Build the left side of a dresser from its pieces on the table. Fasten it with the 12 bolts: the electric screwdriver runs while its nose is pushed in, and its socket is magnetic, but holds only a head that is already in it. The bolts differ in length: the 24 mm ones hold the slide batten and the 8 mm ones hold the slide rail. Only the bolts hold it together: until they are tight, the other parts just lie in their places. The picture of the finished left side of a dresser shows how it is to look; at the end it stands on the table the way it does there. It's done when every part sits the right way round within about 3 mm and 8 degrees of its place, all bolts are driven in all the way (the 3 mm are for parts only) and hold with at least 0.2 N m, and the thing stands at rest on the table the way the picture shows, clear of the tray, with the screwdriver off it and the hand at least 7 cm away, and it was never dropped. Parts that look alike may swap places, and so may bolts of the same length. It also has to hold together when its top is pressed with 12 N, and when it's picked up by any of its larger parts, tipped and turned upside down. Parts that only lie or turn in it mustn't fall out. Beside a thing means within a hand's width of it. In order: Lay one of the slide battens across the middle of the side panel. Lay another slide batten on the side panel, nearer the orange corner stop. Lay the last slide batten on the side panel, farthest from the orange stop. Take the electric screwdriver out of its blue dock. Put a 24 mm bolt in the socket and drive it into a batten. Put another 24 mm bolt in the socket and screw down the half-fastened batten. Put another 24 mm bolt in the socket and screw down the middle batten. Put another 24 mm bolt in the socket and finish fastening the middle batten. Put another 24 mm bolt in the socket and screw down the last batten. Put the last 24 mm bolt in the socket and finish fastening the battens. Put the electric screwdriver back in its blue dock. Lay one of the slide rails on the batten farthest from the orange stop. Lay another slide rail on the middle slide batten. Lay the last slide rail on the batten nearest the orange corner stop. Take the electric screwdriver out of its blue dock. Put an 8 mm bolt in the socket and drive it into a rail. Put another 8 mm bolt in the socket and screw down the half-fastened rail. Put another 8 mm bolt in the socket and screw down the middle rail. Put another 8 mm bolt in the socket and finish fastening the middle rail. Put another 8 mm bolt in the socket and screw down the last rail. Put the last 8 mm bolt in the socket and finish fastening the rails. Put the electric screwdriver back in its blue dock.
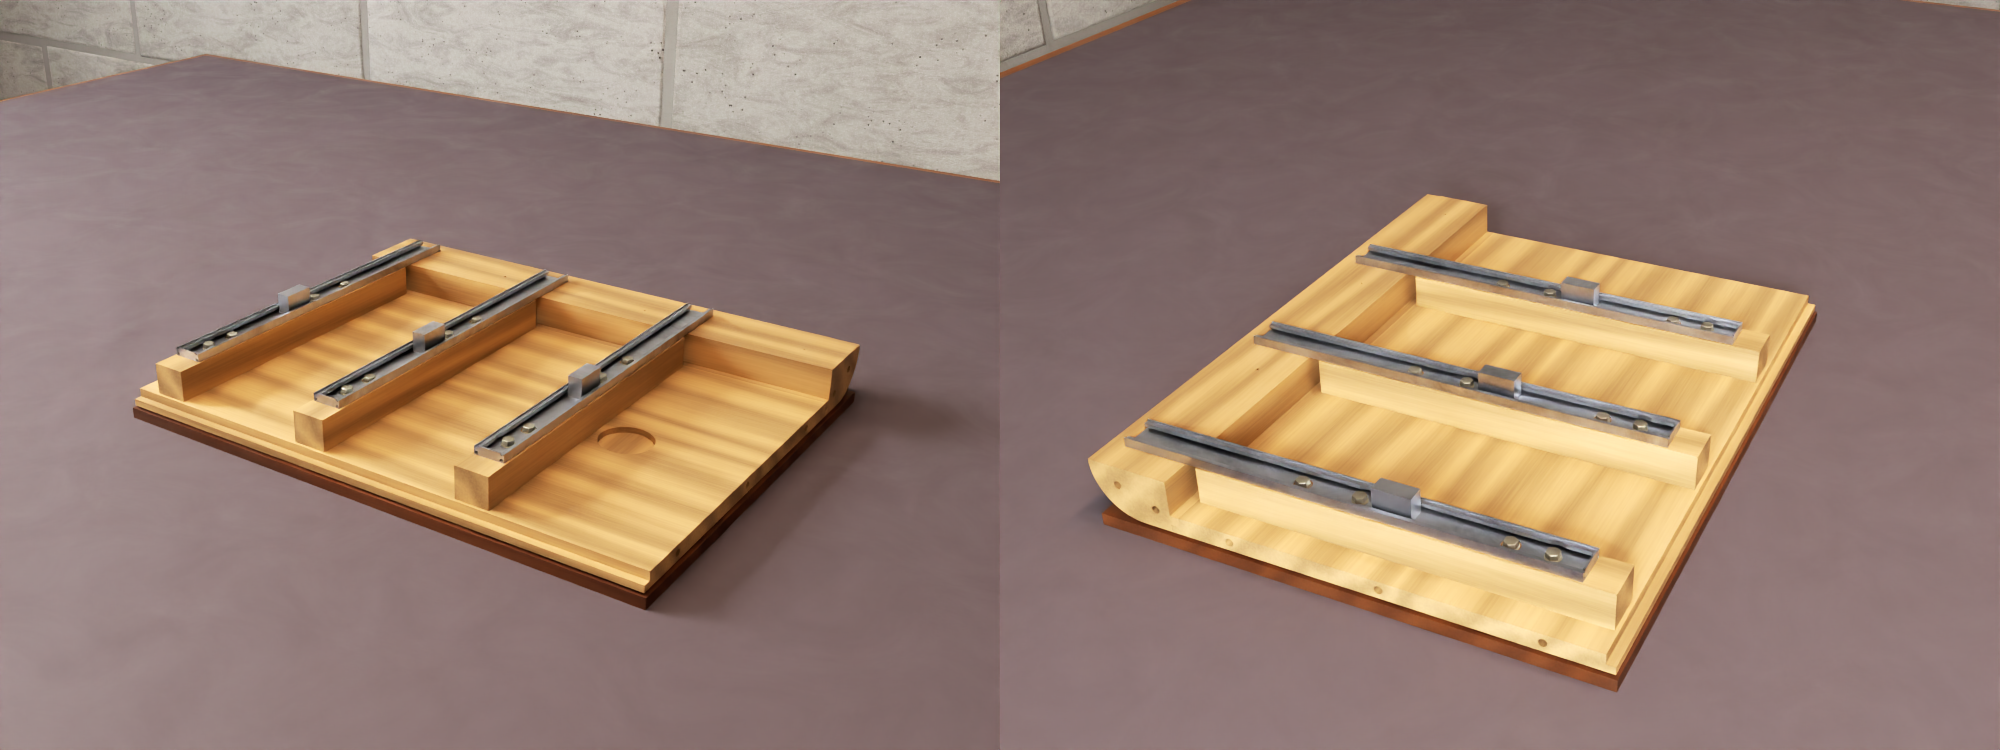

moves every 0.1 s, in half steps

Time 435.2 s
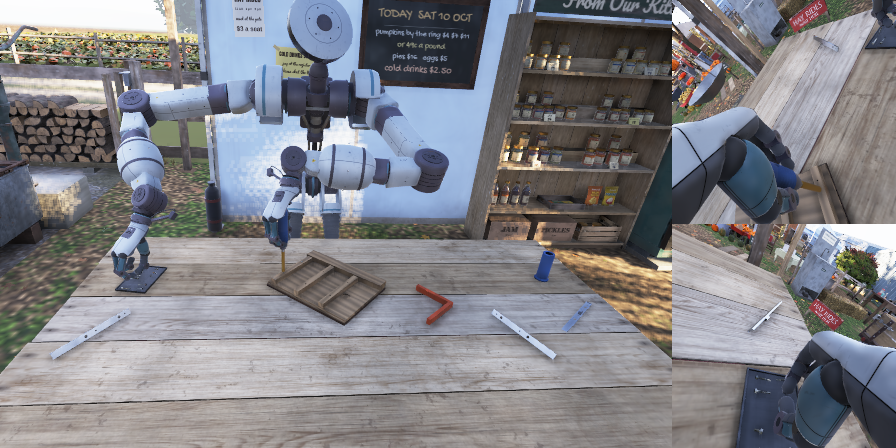C525 R353680519503600494456496410000t524545634i527572636m509554593e320570638 L470646528519598501541491591022t522470652i533427654m510429654e586594565

L501506503
hold
L500508500
hold
hold
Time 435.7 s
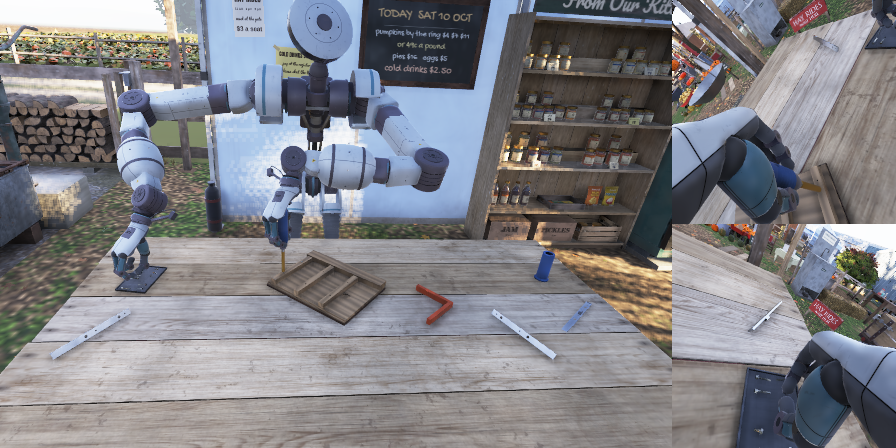C525 R353680519503600494456496410000t524545634i527572636m509554593e320570638 L470646529519598501541491591022t522470652i533427654m510429654e586593565

hold
hold
L500508500
hold
L500506500
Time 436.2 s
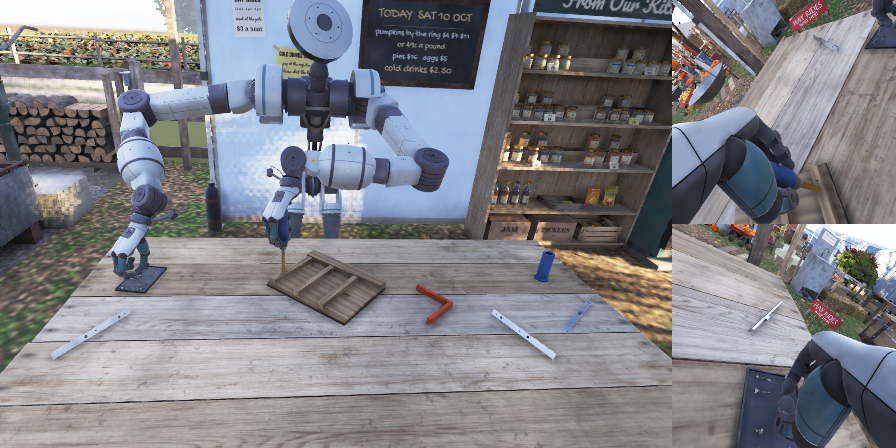C525 R353680519503600494456496410000t524545634i527572636m509554593e320570638 L470646529519598501541491591022t522470652i533427654m510429654e586593565

L500506500
hold
hold
hold
hold
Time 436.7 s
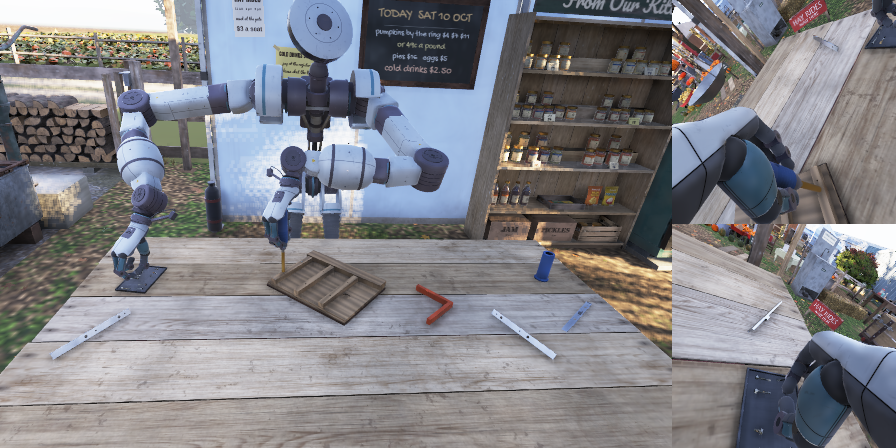C525 R353680519503600494456496410000t524545634i527572636m509554593e320570638 L470646528519598501541491591022t522470652i533427654m510429654e586593565

hold
hold
L499508502
hold
L500508500
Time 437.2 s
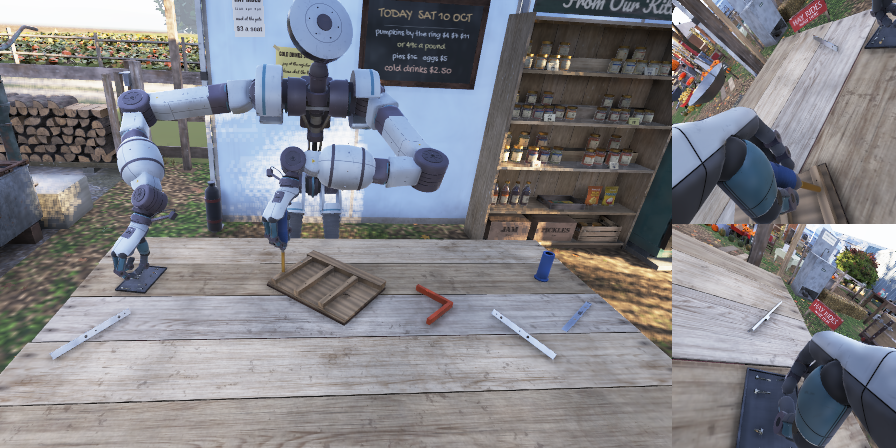C525 R353679519503600494456496410000t524545634i527572636m509554593e320570638 L470646529519598501541491591022t522470652i533427654m510429654e586594565

hold
hold
Lm499510496
L503508499
hold
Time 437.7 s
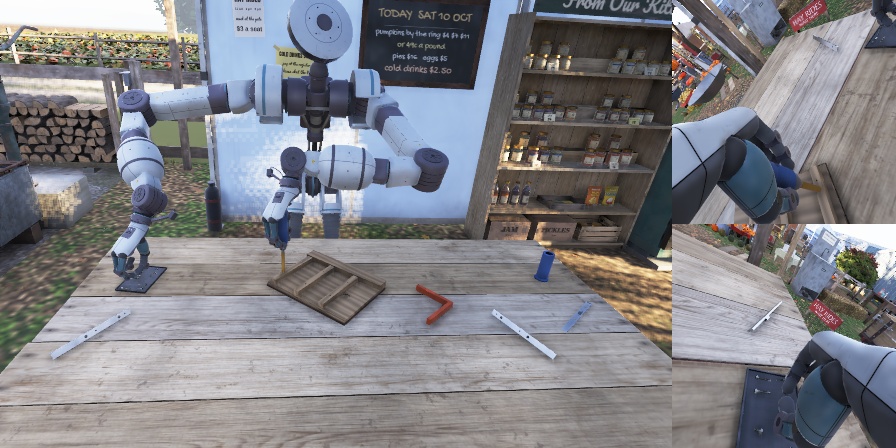C525 R353680519503600494456496410000t524545634i527572636m509554593e320570638 L470646528519598501541491591022t522470652i533427654m509429654e586594565

hold
hold
L500508500
hold
hold
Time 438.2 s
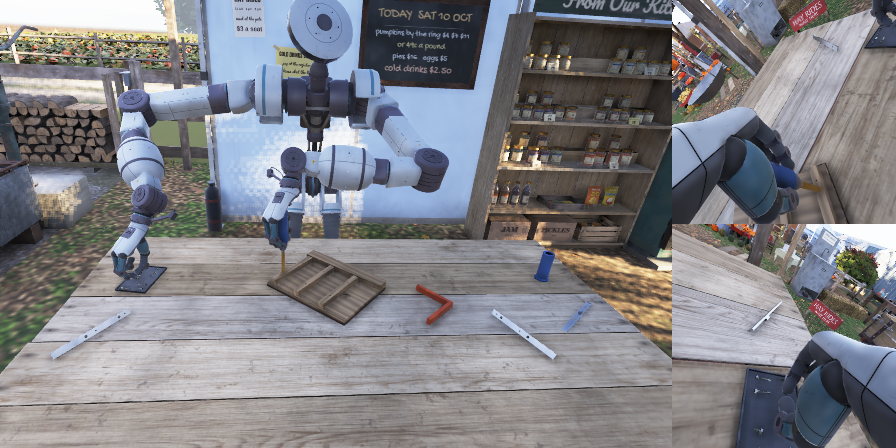C525 R353679519503600494456496410000t524545634i527572636m509554593e320570638 L470647528518598501541491591022t522470652i533427654m509429654e586594565

L501508498
hold
hold
Lt501473493
hold
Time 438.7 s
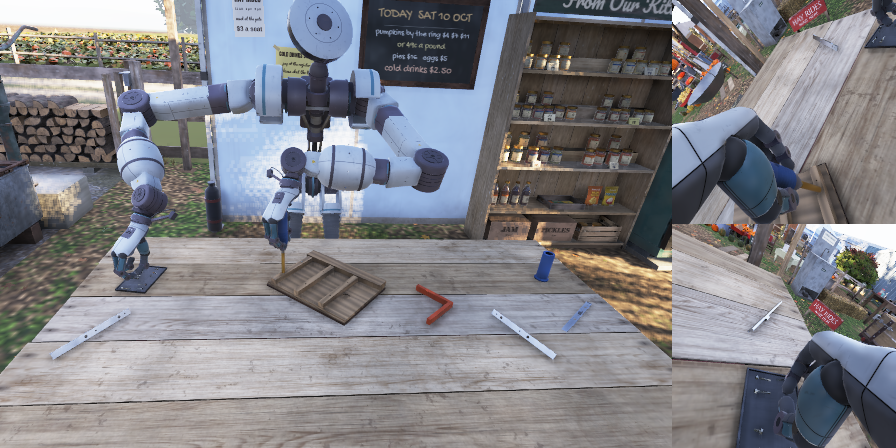C525 R353679519503600494456496410000t524545634i527572636m509554593e320570638 L470647528518598501541491591022t522470653i533427654m509429654e586594565

hold
hold
L502508501
hold
hold
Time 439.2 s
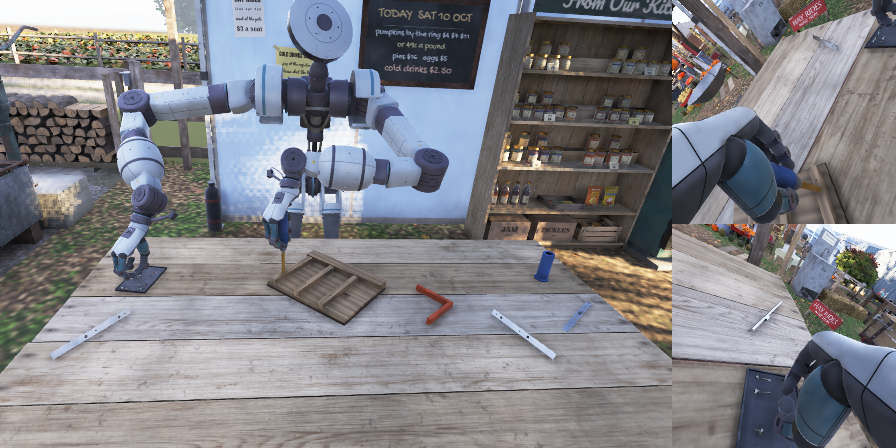C525 R353679519503600494456496410000t524545634i527572636m509554593e320570638 L470647528518598501541491591022t521470653i533427654m509429654e587594565

L500506500
hold
L500508500
hold
hold
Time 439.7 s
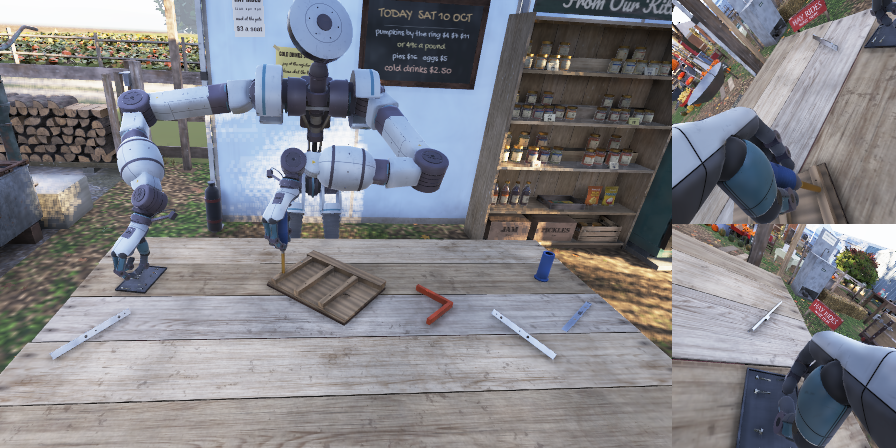C525 R353679519503600494456496410000t524545634i527572636m509554593e320570638 L470647528518598501541491591022t521470653i533427654m509429654e586594565

hold
L502508501
hold
hold
Lm499508497
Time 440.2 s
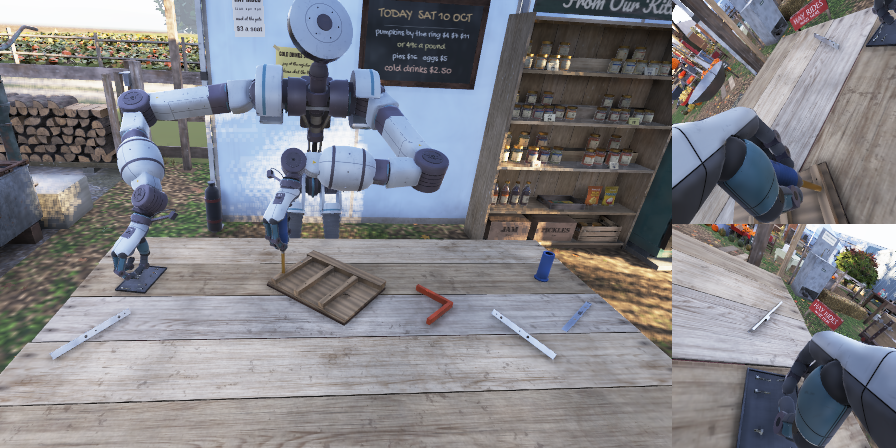C525 R353679519503600494456496410000t524545634i527572636m509554593e320570638 L470647528519598502541491591021t526470653i533425654m509430654e587594565

Lt494474493i498515495m499507497
Li498514495m499509496
hold
hold
Lt501474492
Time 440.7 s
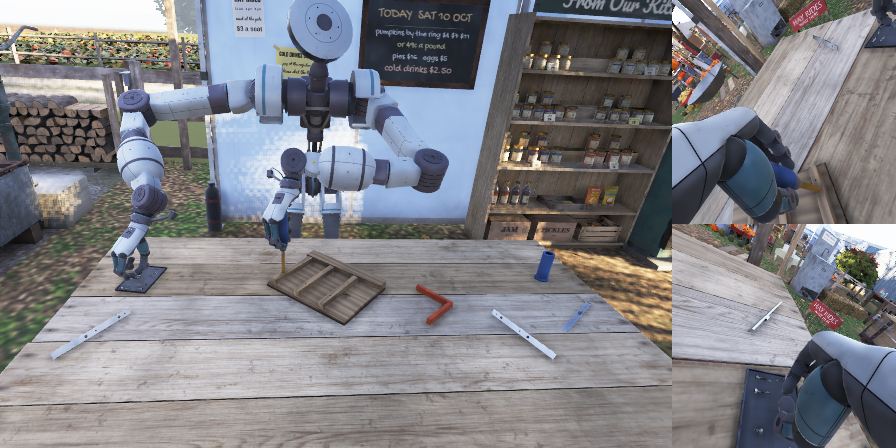C525 R353680519503600494456496410000t524545634i527572636m509554593e320570638 L470647529518598501541491591021t521470653i533427654m508429654e586594565

hold
hold
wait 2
L501504498500496500500
L501502498500492500500
L501498498500490500500
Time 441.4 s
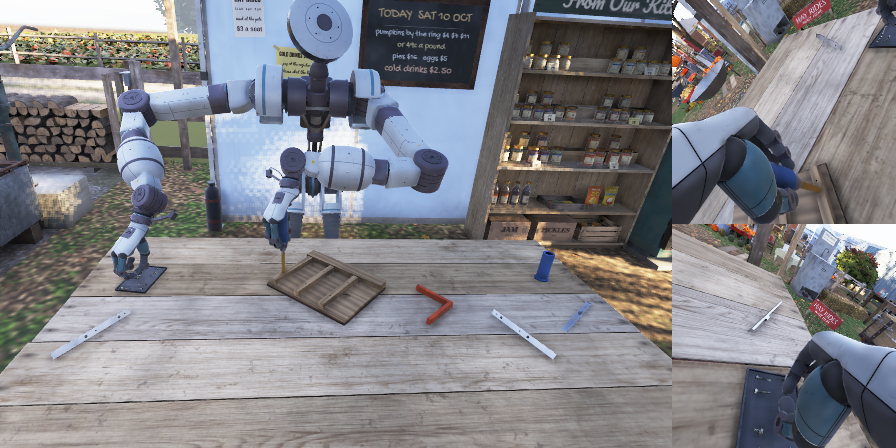C525 R353680519503600494456496410000t524545634i527572636m509554593e320570638 L470647528518598502538491592021t521470653i533427654m508429654e586595565

L502496501500488500500
L503496499500486500500
L501494498500486500500
L500492500499494497500
L497490501499506497500
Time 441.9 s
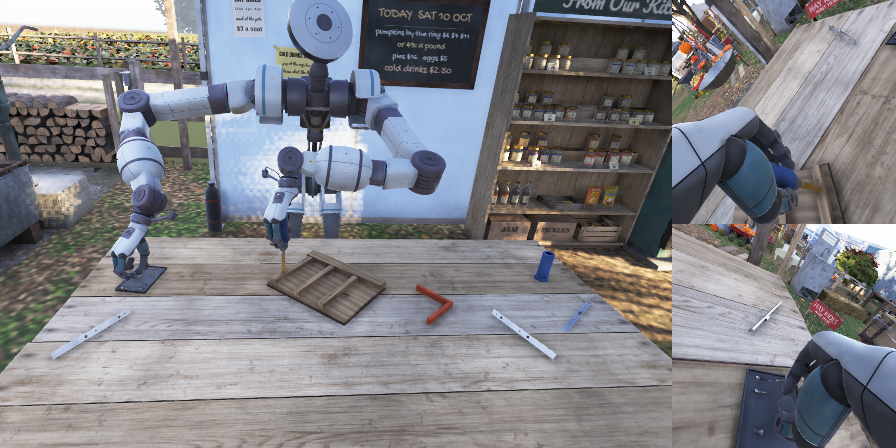C525 R353680519503600494456496410000t524545634i527572636m509554593e320570638 L470647528518598504530491595022t521470653i533427654m508429655e584596564

L497490501500516500500
L499492502500518500500e515486500
L502496501500506500500
L503496499500494500500
L500496500502490501500
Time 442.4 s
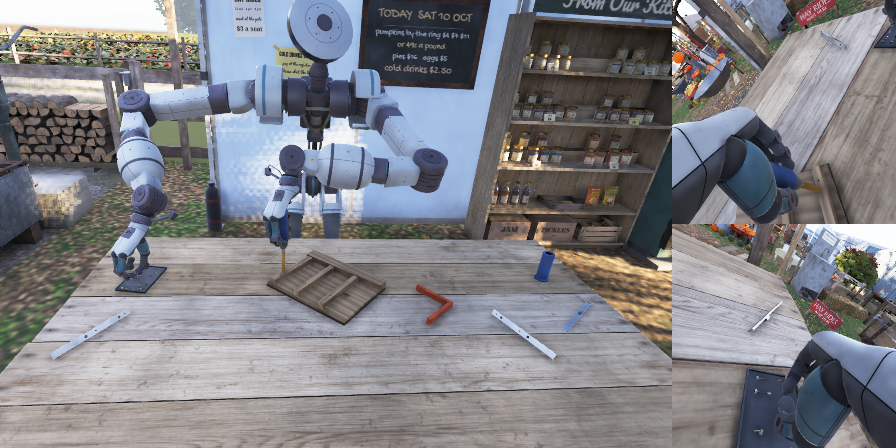C525 R353680519503600494456496410000t524545634i527572636m509554593e320570638 L470645528518598502536491593022t521470653i533427654m508429655e585594564

L499494502500494500500
L499492502500496500500
L502492501
R500500500
L500496500
hold
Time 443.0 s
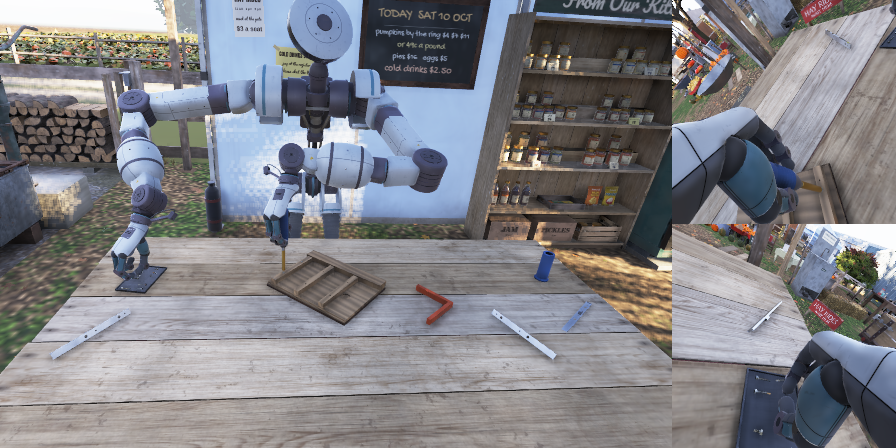C525 R353680519503600494456496410000t524545634i527572636m509554593e320570638 L471644528518598503533491594022t521470653i533427654m508429655e585594564

hold
hold
hold
Lt502474493
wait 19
Lt503473493
hold
hold
hold
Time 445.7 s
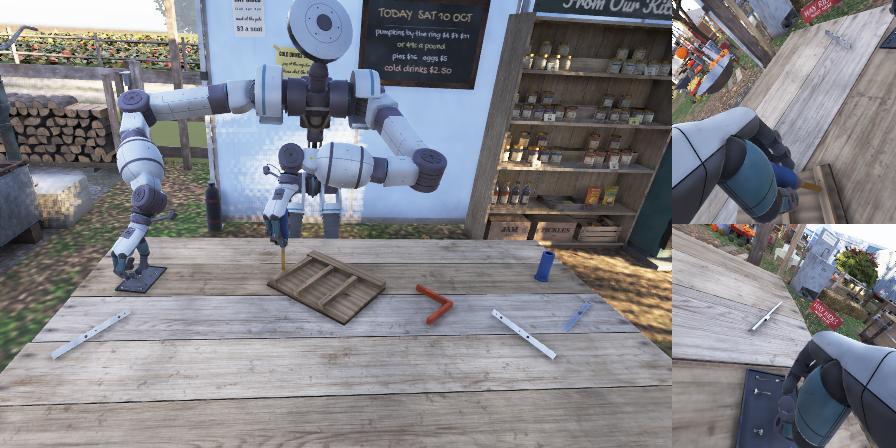C525 R353680519503600494456496410000t524545634i527572636m509554593e320570638 L470644528518598503533491594021t522470653i533426654m508429655e585594564

hold
hold
hold
Li498514495
Lt502474492
hold
hold
hold
hold
hold
hold
hold
hold
hold
hold
hold
hold
hold
hold
hold
hold
hold
hold
hold
hold
hold
Li497514494
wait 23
R505502498
